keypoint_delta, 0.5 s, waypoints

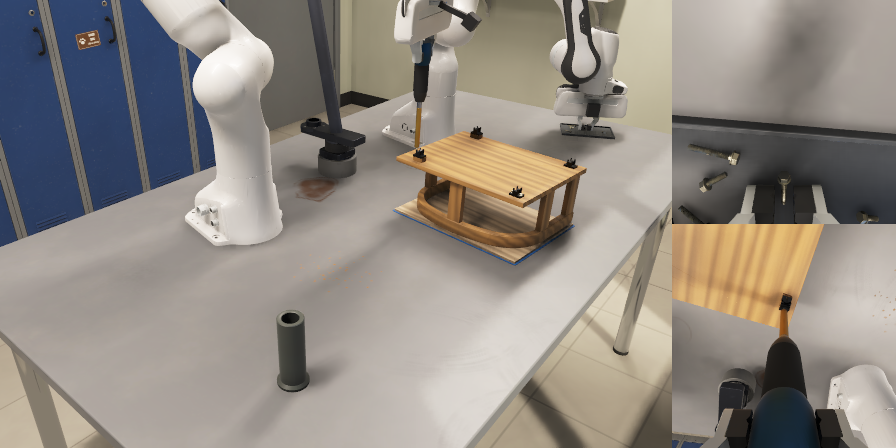R 169 265 1193, 2 100 -1, -50 0 -87, 34. L 755 604 1739, 0 100 0, 99 0 -16, 10. Camera 620, 0 47 88, 100 0 0

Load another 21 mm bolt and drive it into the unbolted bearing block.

R501505499481500472515500531 L500500500500500500500500500
